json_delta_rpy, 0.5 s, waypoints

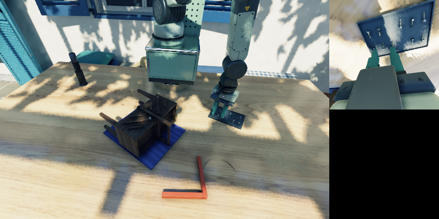R 272 237 31, 1 -1 -100, 46 89 0, 29. Camera 816 61 502, -74 -9 -66, -14 99 1

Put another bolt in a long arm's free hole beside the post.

{"arm": {"position": {"x": 0.0, "y": -0.3, "z": -3.3}, "rotation": {"roll": 0.1, "pitch": 0.2, "yaw": -0.1}, "grip": 0.22}}
